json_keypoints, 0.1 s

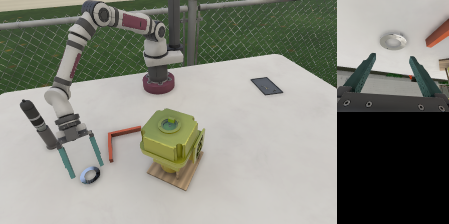R 479 -320 48, 63 17 -76, -26 97 1, 76. Camera 866 -125 561, -74 15 -65, 22 97 -4
{"arm": {"points": [403.6, -340.9, 138.8, 491.0, -366.6, 47.0, 466.2, -273.4, 48.0]}}

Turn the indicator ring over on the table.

{"arm": {"points": [402.9, -340.9, 134.0, 490.2, -367.3, 42.2, 465.7, -274.1, 42.8]}}
